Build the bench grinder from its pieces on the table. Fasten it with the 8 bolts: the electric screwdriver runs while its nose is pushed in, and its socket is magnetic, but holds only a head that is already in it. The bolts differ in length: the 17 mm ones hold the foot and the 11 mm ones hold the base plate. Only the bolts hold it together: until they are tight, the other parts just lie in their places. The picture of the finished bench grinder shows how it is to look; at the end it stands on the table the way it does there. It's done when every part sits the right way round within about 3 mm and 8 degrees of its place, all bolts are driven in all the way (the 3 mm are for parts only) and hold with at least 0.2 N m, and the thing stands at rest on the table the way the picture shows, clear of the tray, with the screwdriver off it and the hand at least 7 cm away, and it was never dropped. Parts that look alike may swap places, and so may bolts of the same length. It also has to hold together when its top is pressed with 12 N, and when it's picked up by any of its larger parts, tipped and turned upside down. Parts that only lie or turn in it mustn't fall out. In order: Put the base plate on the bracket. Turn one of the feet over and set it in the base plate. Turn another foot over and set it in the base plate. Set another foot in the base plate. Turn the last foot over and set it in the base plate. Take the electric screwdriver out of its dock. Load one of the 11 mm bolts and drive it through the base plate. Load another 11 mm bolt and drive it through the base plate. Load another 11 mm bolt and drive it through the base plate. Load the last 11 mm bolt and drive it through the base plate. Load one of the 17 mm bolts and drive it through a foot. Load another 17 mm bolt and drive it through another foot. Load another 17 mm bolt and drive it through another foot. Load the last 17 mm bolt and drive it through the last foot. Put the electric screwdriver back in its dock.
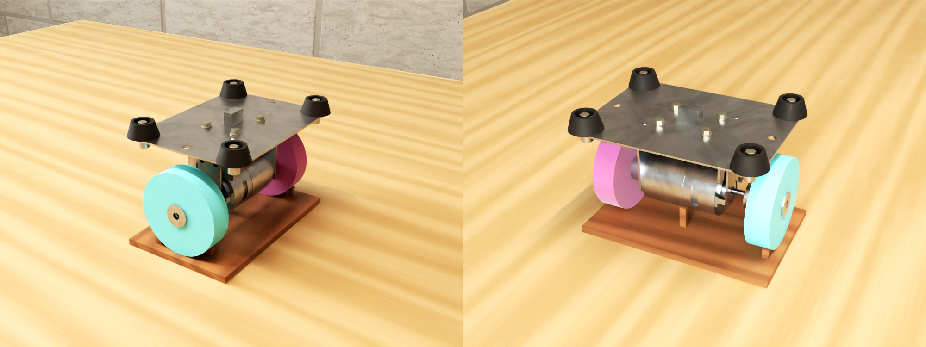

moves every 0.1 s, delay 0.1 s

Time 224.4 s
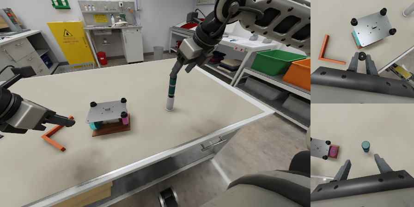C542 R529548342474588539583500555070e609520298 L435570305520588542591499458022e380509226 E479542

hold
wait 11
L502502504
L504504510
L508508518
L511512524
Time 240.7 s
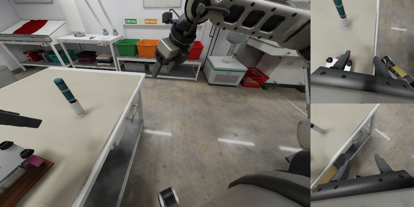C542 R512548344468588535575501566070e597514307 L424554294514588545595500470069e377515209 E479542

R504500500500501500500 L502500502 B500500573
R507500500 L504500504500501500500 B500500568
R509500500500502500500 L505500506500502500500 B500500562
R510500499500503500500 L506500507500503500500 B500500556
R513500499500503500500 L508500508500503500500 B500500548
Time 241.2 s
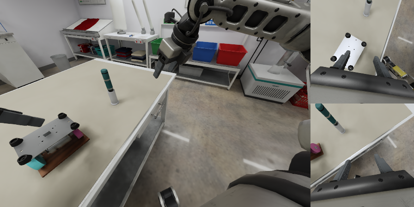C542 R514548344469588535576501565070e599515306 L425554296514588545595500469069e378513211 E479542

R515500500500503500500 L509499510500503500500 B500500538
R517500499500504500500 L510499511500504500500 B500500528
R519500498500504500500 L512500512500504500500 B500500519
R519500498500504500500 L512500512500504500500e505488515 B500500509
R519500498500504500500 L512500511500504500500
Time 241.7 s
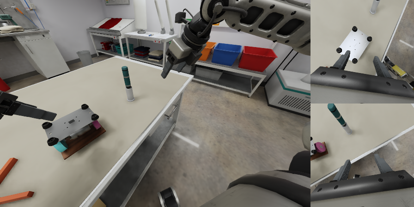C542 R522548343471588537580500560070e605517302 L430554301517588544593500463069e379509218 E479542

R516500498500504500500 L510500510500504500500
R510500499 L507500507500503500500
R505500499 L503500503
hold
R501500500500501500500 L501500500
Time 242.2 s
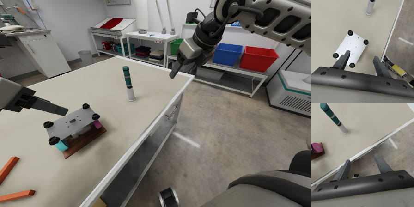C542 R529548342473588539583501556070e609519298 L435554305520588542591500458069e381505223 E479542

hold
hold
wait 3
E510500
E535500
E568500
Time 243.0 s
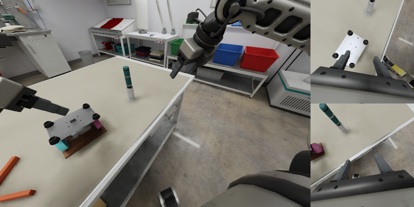C542 R530548342474588539584501555070e609519297 L436554305520588542590500457069e381505224 E480542

E596500
E608500
E598500
E568500
hold
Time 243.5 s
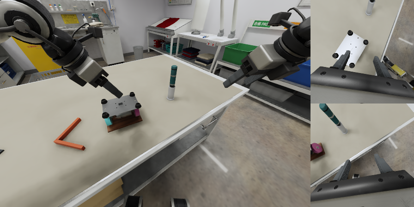C542 R576548319494588547599501513070e628519244 L475554327537588529563500422069e391505278 E506542

hold
hold
hold
hold
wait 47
R499500502 L498500500500499500504
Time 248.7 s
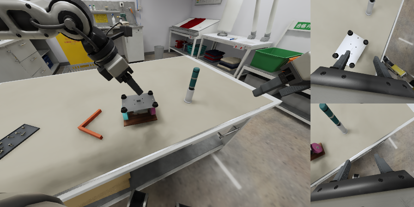C542 R587548309499588547600501500070e629519228 L488554330540588524552500415069e398505291 E513542

R497501506502498500500 L492502499500498500500
R494503512505496500504 L482504497500495500500
R490506522508493501500 L470507495499491501500
R487507532510490501508 L461509494499487501504
R484509539513488502500 L454509494499485501500
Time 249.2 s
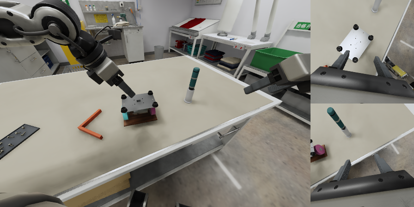C542 R585549314496585553600501506070e629520230 L480556329537589527559500419073e393509287 E513542

R482509542515487503512 L451509493499485501503
R482508542515487504500 L451509493499485502500
R482508543515487505504 L451510493498484502503
R482509543515486505500e495509519 L450510493498484501500
R482509541514487505503 L449511493499484501503
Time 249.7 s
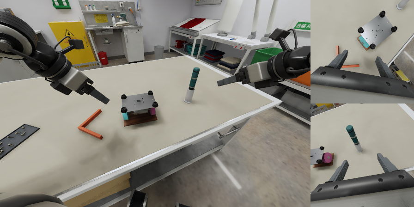C542 R575554339476567570595501532086e628525239 L452561325526590535581499441083e379529272 E513542

R483507536513489505500 L450511492499484502500
R486505529511491505500 L451511491498484502504
R491502520507493504500 L450510491498484501500
R495501512504496502500 L449510490498484501503e505532472
R498500505502499501500 L450509491498484501500
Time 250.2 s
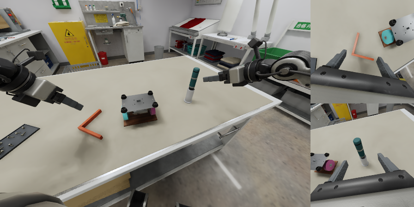C542 R569557354459551575588501548089e625530249 L426567322515591539594499467094e377551254 E513542

R499500502 L450508492498484501503e504511472
L449509492498484501500e502500469
L449510492498484501503
L449511492498484501500e503498475
L449511491499484501504
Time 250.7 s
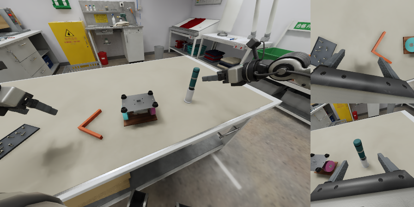C542 R568557355458550576588500548089e624531250 L399572318502592538600499496099e379558239 E513542

L449511490499484501500
L450510491499484500503e503504489
L450509492498485500500
L451508491498485500500e501501497
L455508491499485500500
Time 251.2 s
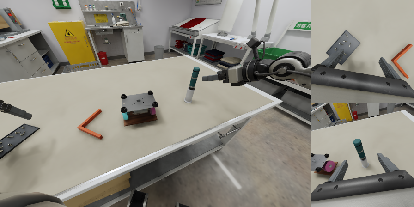C542 R568557355458550576588500548089e624531249 L371577314492594534597499524106e380558230 E513542

L462507492499488500504
L473505494499492501500
L485503497500495501500
L494501499500497500500e501503501
hold
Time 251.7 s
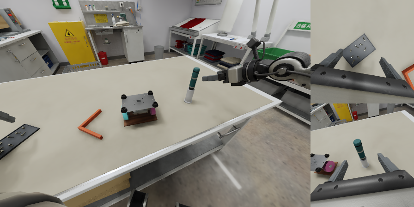C542 R568557355458550576588500548089e624531250 L356581311486594532591500540110e380557229 E513542

L500500500
hold
hold
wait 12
R497502503500500500490
R492506508
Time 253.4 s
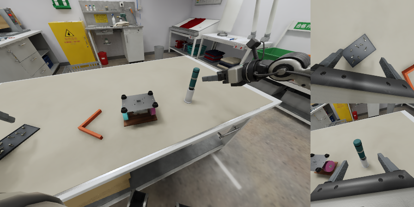C542 R568558356458550576588500548088e624531250 L356581311486594531591500541110e380558230 E513542

R486511515500499500485
R482515521
R481516523500500500491
R484516522
R488513519500500500494
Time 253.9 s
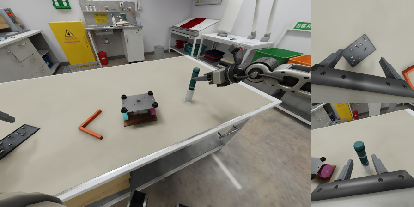C542 R560564365458550575587501549055e619533259 L356581311486594531591500541110e380558230 E513542

R491511516
R494507513501500500497
R495506509
R496504506500500500496
R498502503
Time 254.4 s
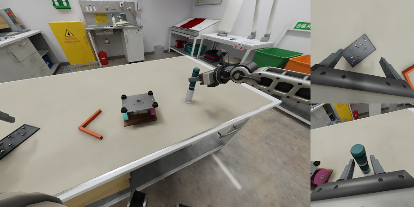C542 R556569372457550576587500549042e613536267 L356581311486594531591500541110e380558230 E513542

R499501502
hold
R500500500500500500466
hold
hold
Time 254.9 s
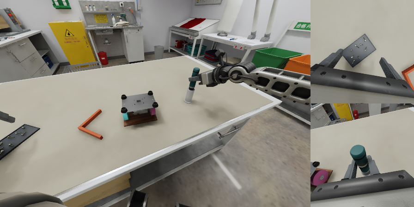C542 R556570373458550575587500549031e612536268 L356581311486594531591500541110e380558230 E513542

hold
R500500499500501500490
R500500499500501500490
R500500499500500500490
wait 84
R500498500 L500501500500497500500
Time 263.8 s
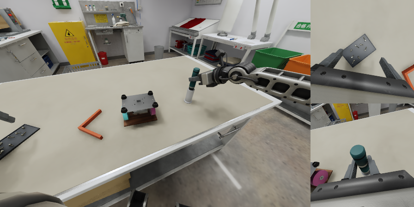C542 R556570373458550576587500549031e612536268 L356581311486594531591500541110e380558230 E513542

R500496500 L499502499499493500495
R500489499 L498503498498486499500
R501481499e501489499 L497504497498478498493e498499505
R501473500 L497506496498471498500
R500468500 L497508495497466497494
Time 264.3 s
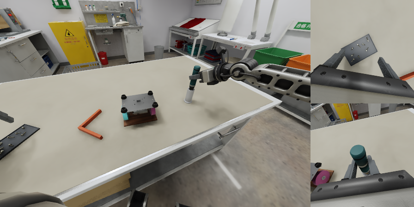C542 R556566373458550576587500549031e612534267 L355582310482595526581500558099e380557231 E513542

R499462500 L497509495497464496500
R499460499 L497508495498464496495e494485508
R492463498500499500500 L497508495498464496500e494479506
R483469496500497500500 L498508496499464495495
R470477494501496500500 L499509497500464495500
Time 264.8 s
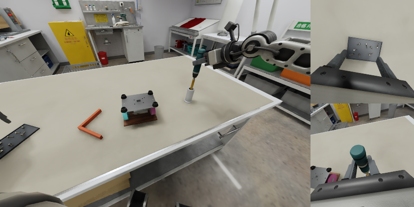C542 R555547373458550575587500549031e611526268 L354586308477597507529500596088e377551235 E513542

R459486491501494500500 L498509496500464495494e496490507
R452489489500493500500e485490511 L498508495500464495500
R451490487500493501500 L499507496501463496495e499497506
R450490486500493501500 L499507497502463496500
R450493486500493500500 L498509497503464496495
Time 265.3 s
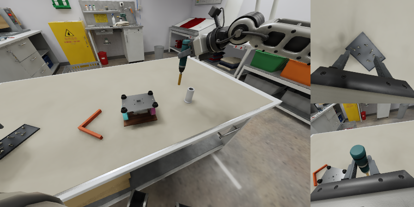C542 R533539368450550571581500558031e605520273 L353591306486599495463500593072e376547239 E513542

R450490487501493500500 L498508498503464497500e501506502
R450490486500493500500 L498508498504464497494
R450490486500492500500 L498508498504464497500
R451491486500492500500 L498508498504464498496
R451490487500493501500 L499507498504466499500e502509496
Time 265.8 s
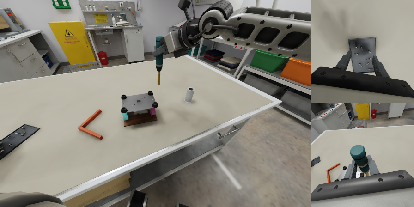C542 R506535362441550563573500568031e593516280 L352595305497600495413500549061e376549240 E513542

R450489488500493501500e467491510 L499506498504470499500
R450489488501493500500 L499504499503478499500
R451490487501493500500 L499502500502485500500
R454491487500493500500 L499501500501492500500
R457492488500494500500 L500500499500497500503
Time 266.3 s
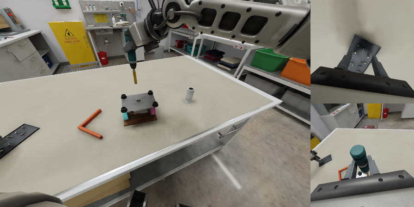C542 R479529356433550555563500578031e575512286 L351597304500600500400500503057e377552237 E513542

R466494490500495500500 L500500500500500500500
R478496493 L500500500500501500496
R489497497501498501500
L500500500500500500500
R500500499500500500500
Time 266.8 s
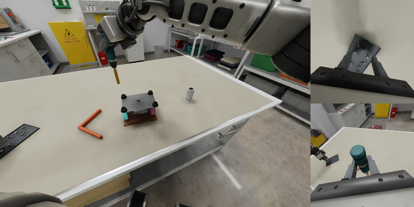C542 R463526352429550549557500582031e563511288 L351598304500600500400500501056e377552237 E513542

hold
hold
hold
hold
R500499500
hold
R500499500
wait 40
L500500500500500500477
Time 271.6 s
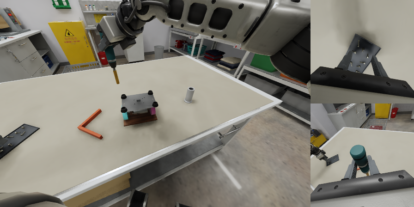C542 R463526352429550549557500582031e563511288 L351598304500600500400500501056e377552237 E513542

L500504500
L500510500500501500460
L501514500500501500477
L501515500500501500500
L501512500
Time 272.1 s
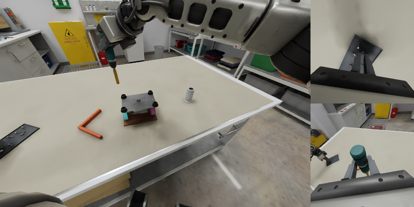C542 R463526352429550549557500582031e563511288 L351602304500600500400500502010e377552237 E513542

L500508500
L499505500
hold
hold
L500500500500500500497
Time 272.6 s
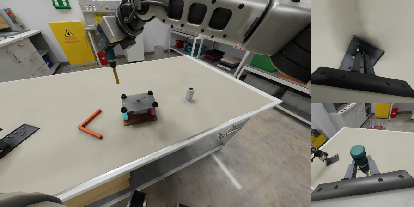C542 R463526352429550549557500582031e563511288 L351605304500600500400500502010e377553237 E513542

hold
L500500500500500500495
hold
hold
hold
hold
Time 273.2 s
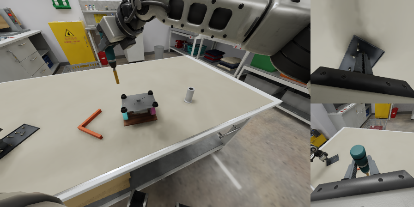C542 R463526352429550549557500582031e563511288 L351605304500600500400500502003e377553237 E513542

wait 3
L500499500
L500498500
L500492500
L501485500e500501501
L501482500
L500483500
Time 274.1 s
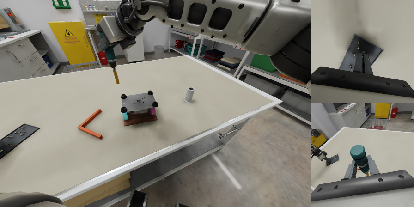C542 R463526352429550549557500582031e563511288 L351601304500600500400500502003e377552237 E513542

L500488500
L500494500
hold
hold
hold
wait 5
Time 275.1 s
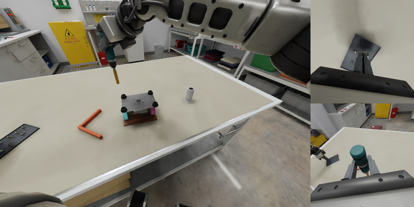C542 R463526352429550549557500582031e563511288 L351597304500600500400500502003e377552238 E513542

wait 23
L501500500500502500500
L503499502501505499500
L505497504501510498500
L510494507502518497500
L514493511502525497500e499499506
L518492514503530496500
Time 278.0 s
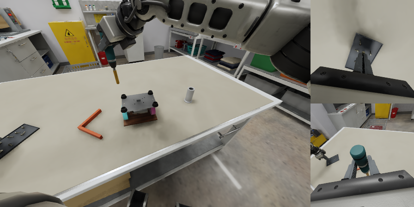C542 R463526352429550549557500582031e563511288 L354595306503600501402502518003e377551238 E513542

L520491515503534495500
L521491515504535494500e499496511
L521491515505535494500
L521491515506535494500
L522491514506535495500e498497511
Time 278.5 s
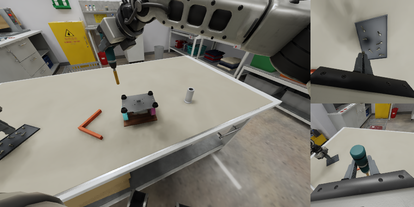C542 R463527352429550549557500582031e563512288 L364592314513599503430507571003e376550243 E513542

L523491515507535494500
L524491515508535494500
L525491514509534494500
L525492514509534493500e500497512
L525492514510534493500
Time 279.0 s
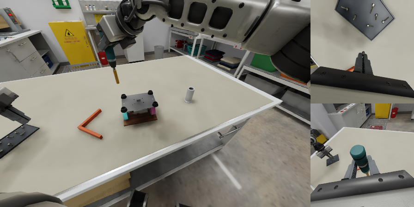C542 R463526352429550549557500582031e563511288 L377586321526596503488500599003e376546249 E513542

L525493514511533493500
L525493514511533493500
L524493514512533492500
L525493514513533492500
L525493513514532492500
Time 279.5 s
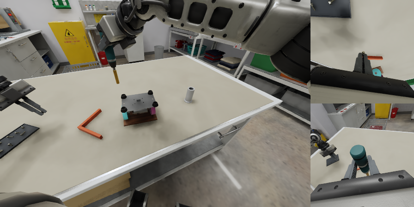C542 R463526352429550549557500582031e563511288 L391582328541591500547479586003e376542257 E513542

L526492513515531491500
L527492513516531490500
L527494513517530490500
L526495512517530490500
L526494512518529489500
